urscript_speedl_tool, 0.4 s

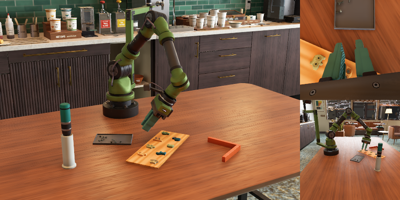R -17 537 1384, -58 81 6, -12 -16 98, 21. Camera 605, 0 30 95, 100 0 0

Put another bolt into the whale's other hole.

speedl(in_tool([0.168, 0.031, 0.123, 0.19, -1.00, 0.61]), a=5)
rq_move(198)
